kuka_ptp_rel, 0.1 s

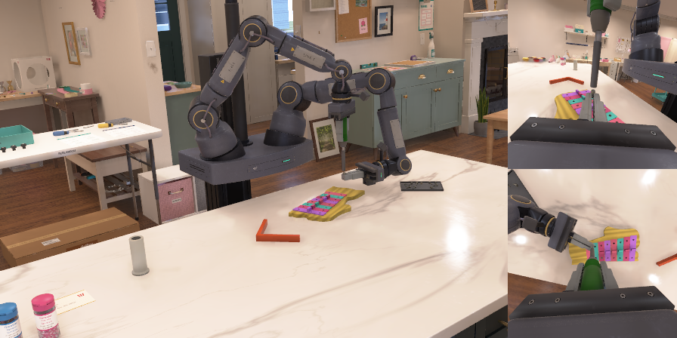R joints -54 52 -12 81 -5 63 28, 402 137 995, 0 0 -100, 35 -94 0, 29. L joints 27 70 -6 84 47 91 19, 405 146 852, -20 -98 0, -98 20 0, 3. Torso joints 540. Base. Camera 1759 -1112 1434, -80 52 -28, 56 83 -7

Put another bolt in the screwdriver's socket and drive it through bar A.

R: PTP_REL {A1 0.07, A2 0.13, A3 0.00, A4 0.20, A5 -0.01, A6 -0.34, A7 -0.02}
R: GRIP(0.0)
L: GRIP(0.1)
